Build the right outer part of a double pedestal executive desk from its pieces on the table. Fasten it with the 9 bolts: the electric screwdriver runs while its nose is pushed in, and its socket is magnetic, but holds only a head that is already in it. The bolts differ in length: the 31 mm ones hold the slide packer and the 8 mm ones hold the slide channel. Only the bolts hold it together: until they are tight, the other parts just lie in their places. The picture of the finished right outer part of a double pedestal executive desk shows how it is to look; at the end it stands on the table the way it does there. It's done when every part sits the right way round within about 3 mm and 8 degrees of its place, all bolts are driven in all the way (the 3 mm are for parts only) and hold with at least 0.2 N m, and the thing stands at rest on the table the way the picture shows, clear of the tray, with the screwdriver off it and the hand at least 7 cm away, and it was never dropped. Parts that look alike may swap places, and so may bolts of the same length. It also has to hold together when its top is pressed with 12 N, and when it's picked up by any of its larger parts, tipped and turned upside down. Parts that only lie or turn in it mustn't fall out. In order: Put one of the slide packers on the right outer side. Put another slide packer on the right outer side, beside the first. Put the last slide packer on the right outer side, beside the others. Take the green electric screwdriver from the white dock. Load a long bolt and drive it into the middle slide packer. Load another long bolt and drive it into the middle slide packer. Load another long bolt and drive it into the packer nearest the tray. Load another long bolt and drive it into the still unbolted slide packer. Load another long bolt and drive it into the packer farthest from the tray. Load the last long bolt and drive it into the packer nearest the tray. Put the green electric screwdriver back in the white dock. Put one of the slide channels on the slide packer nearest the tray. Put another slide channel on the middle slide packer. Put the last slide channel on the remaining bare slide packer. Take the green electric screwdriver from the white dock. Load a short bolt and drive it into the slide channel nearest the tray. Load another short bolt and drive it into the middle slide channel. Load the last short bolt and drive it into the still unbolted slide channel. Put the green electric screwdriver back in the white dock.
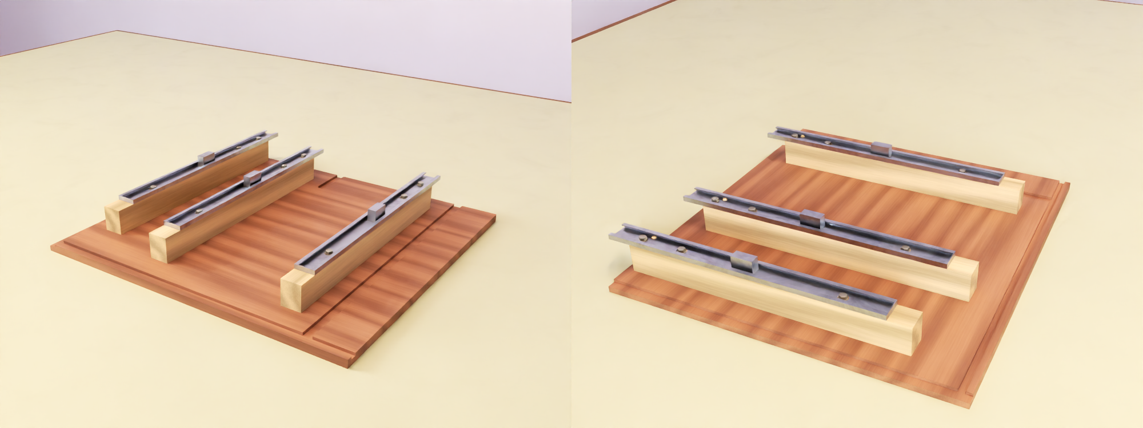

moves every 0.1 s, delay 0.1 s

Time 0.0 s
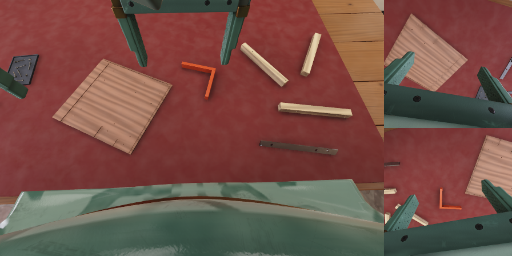C567 R498548298500600500400500497110e570486296 L414560291500600500400500497110e363531246 E498567

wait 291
L502500501501499499500
L503500503
L504500505502498498500
L505500508503497497500
R500499499 L507500510504496496500
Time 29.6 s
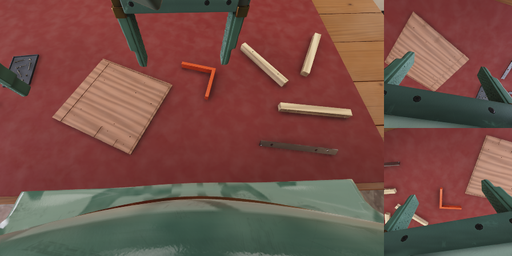C567 R498548298500600500400500497110e570486296 L415560292502600501400502495110e363531247 E498567

L509499512506496495500
L510498515507496494500e500497499
L511498519508496494500
L512497522510496493500
L512495526512496492500
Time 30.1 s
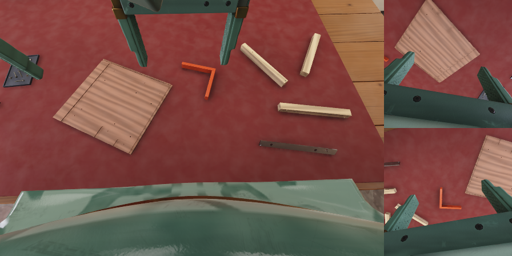C567 R497549298500600500400500497110e570486296 L419560300510599512401512488110e363532248 E498567

L512492531515497492500e500498499
L513489534517498491500
L514486537519498491500
L513482540521499492500e500499501
Re501503499 L513476542524501492500
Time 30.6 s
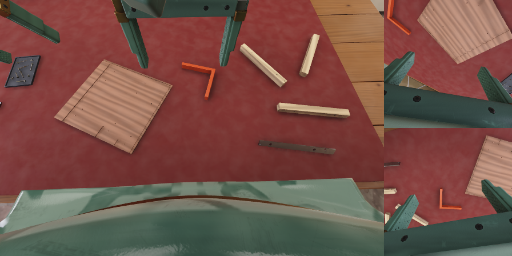C567 R497550298500600500400500497110e570487297 L426557318523589538405530489110e364533250 E498567

L512470542527503493500e499497500
L512465542529504494500
L512456539532505495500
L513454533534507497500e500499500
L513450529535509499500
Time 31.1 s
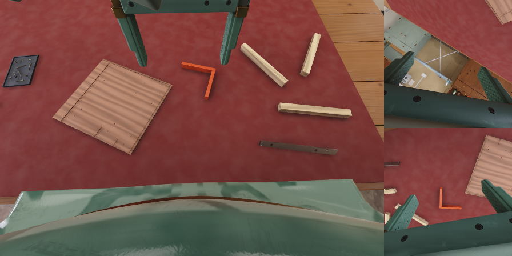C567 R497548298500600500400500497110e570486296 L433539340536558573410541512110e364531252 E498567

L516447522537511501500e500498501
L519446512538513503500
L521445501539515506500e500498501
L523449491539516508500
L526455482540517509500e501498502
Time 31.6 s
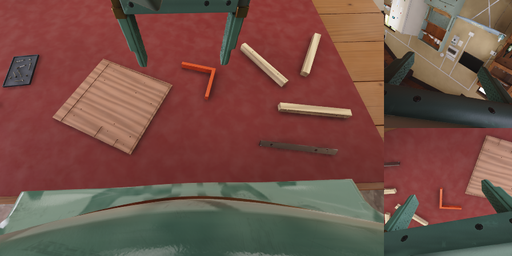C567 R497548298500600500400500497110e570486296 L442512349554505584416516552110e365530253 E498567

L529465473539519511500
L531474463538520514500
L530485457537521516500
L528497453536522517500
L527509449536524519500
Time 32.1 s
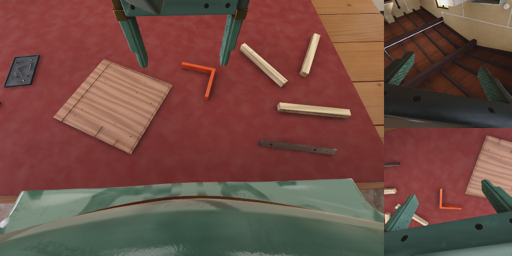C567 R497549298500600500400500497110e570486296 L457496334582471550442454568110e365529255 E498567

L524519448536524522500
L520527449536523525500
L514534455535522527500
L507539462534520528500
L499543471531519528500e504488507
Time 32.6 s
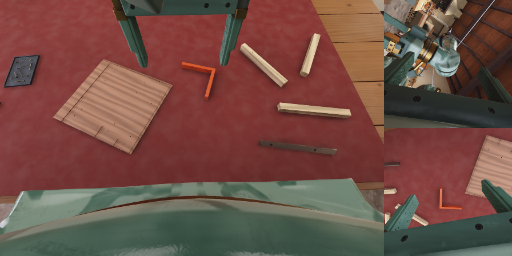C567 R497549298500600500400500497110e570486296 L468507308600495498496406533110e366528258 E498567

Re501502500 L490543480527518529500
L483543487524517530500e504487507
L478541494522515530500
L473535498519513529500
L469531502516510528500
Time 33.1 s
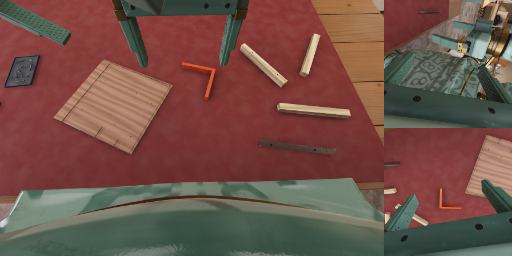C567 R497550298500600500400500497110e570486296 L462530298583551478547414478110e368523261 E498567

L467525507514509527500
L466519509511507526500
L467514509509504525500
L468508509508503523500
L469504509507502521500
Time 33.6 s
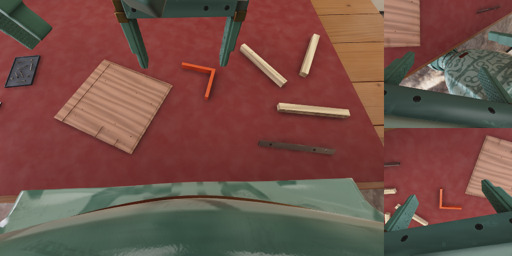C567 R497550298500600500400500497110e570486297 L445543302547587485574452453110e370517263 E498567

L471502508506500519500e503493502
L475499507505499516500
L478497506504498515500
L481495505503498513500e503493501
L484495504503498511500
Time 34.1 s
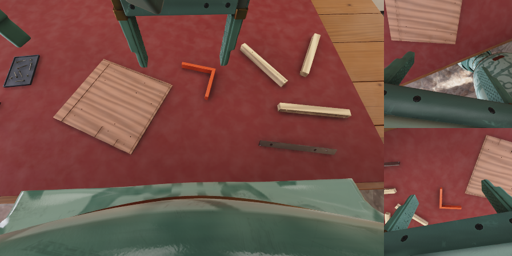C567 R497549298500600500400500497110e570486296 L431543306517598494585482450110e371512263 E498567

L487496503503498509500
L490495502502498507500
L492496501501499505500e501498502
L494497501501499504500
hold
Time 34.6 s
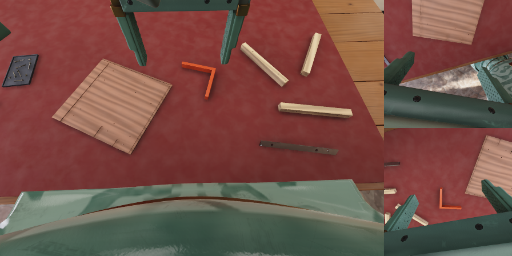C567 R497548298500600500400500497110e570486296 L424540308503600499588497452110e372509263 E498567

hold
hold
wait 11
R500500501501500501500
R498500503502500502500
R496499506502500504500
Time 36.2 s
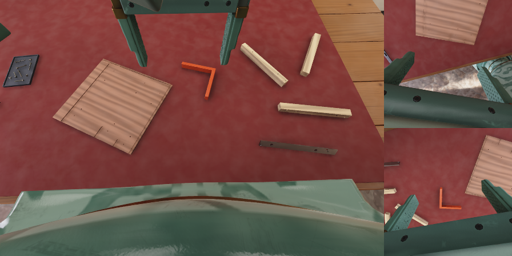C567 R497548298499600500400499497110e570486296 L423540308501600499588499453110e372509263 E498567

R494499510504500506500e505501499
R492498513505499508500
R490497516507498509500e507501499
R488496519508498511500e508500499
R487494522510498513500e510501499
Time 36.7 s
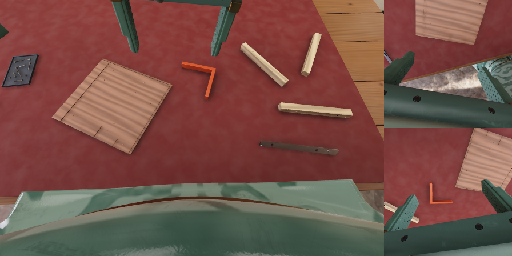C567 R494547304488599508401488495110e573486296 L423539308501600499588499453110e372509262 E498567

R486491524511496514500e512503500
R484488527513495515500e513504499
R483484529515494517500e514504499
R484480529517492517500e516504498
R484474528519490518500e517504498 L500499499
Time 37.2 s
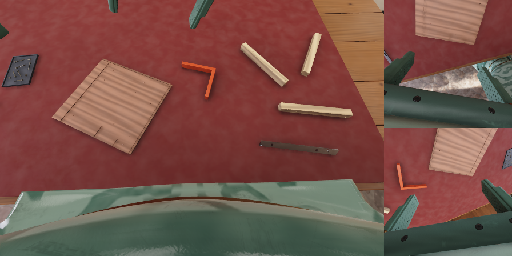C567 R486542318462589527408466483110e579488296 L423540308501600499588499453110e372509262 E498567

R485470526521489518500e518506498
R486465523523487518500e519506497
R488462518526484518500e520507497
R491459511528483517500e521507496
R494458504530481516500e521508495
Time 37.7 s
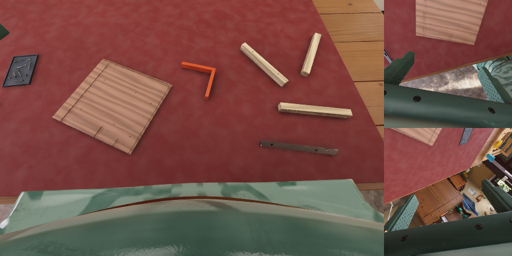C567 R478526331430557543429453447110e588491294 L423540308501600499588499453110e372509262 E498567

R496459496531479514500e520510495
R500460488533478511500e520510495
R504462479536476510500e520510494
R507467470538475508500
R510474464540475505500
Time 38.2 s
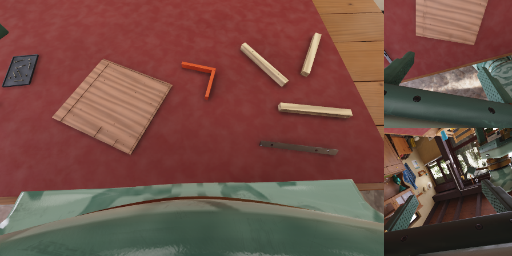C567 R477504328406514531467486407110e598494291 L423540308501600499588499453110e372509262 E498567

R514482460541475503500e517508493
R518491457543475501500
R522502457544475498500e515508493
R525512461543475495500
R529522466542476493500e512506493
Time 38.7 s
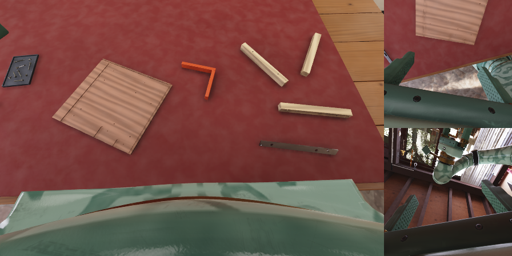C567 R485497307401503490510558419110e607498287 L423540308501600499588499453110e372509262 E498567

R532529473541477491500
R537535481539477488500e511506492
R540539489536479485500
R543541498534481483500e510506492
R547540504531482482500
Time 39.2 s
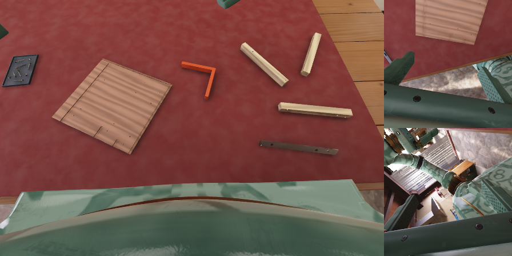C567 R503513294415539465545588488110e614501281 L423539307501600499588499453110e372509262 E498567

R549537509527484481500e509504493
R549533514524487480500e508504493
R550529516521490479500e507504493
R551524518518492478500
R548517517515493480500e506502493
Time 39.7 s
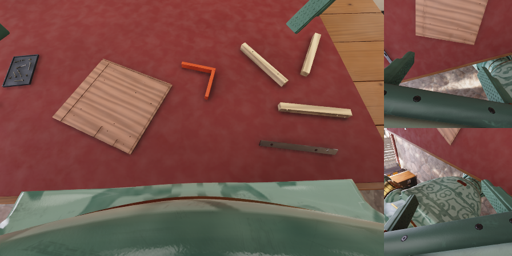C567 R529532300444579475568561541110e620505277 L423540308501600499588499453110e372509263 E498567

R547514516513495481500e506505495
R544510514510498482500e505504495
R541507512508499483500e504503494
R537505510507500484500
R534502509505501486500e504502495
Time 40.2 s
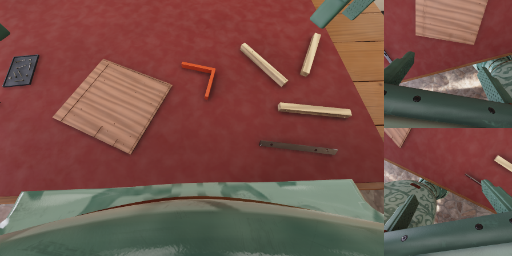C567 R553539308475596491579526556110e623507273 L423539308501600499588499453110e372509263 E498567

R530499506504502488500
R526500504503502490500e504503497
R522500503503502492500
R518500503502502493500e503503497
R514499502501502494500
